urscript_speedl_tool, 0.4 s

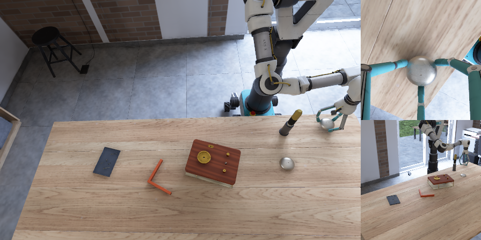R 680 1023 526, 0 100 -3, 2 3 100, 66, tips 0 -39 199, 35 20 199, -34 20 199. Base. Camera 1808, -8 86 50, 100 9 0

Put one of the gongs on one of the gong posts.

speedl(in_tool([0.032, -0.040, -0.038, 0.00, 0.00, 0.02]), a=5)
rq_move(180)
set_thumb([0.000, 0.000, 0.000])
set_index([0.000, 0.000, 0.000])
set_middle([0.000, 0.000, 0.000])
set_base([0.000, 0.000, 0.000])
